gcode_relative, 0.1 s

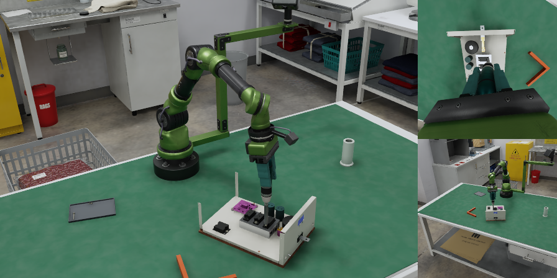R 510 59 212, 12 9 -99, 58 -81 0, 30. Camera 1417 -569 905, -79 40 -46, 47 88 -4

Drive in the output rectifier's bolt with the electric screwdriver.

G91 G1 X-0.4 Y0.2 Z-1.0 A0.0 B0.0 C0.0 S20.6
